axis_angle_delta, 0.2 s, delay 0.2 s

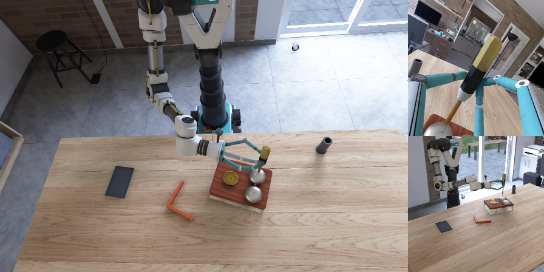R 601 199 1005, 25 97 -1, 97 -25 0, 18, tips 0 -24 198, 4 10 195, -4 10 195. Base. Camera 951 65 1808, -49 -9 -86, -2 100 -9

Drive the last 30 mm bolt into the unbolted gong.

position: -0.1 0.0 0.0; rotation: 0.78 0.62 0.10 0.1; gripper: 1.8; thumb: 0.0 3.2 -1.2; index: -2.0 -2.0 -1.3; middle: 2.1 -2.0 -1.3
base: 0.0 0.0 0.0
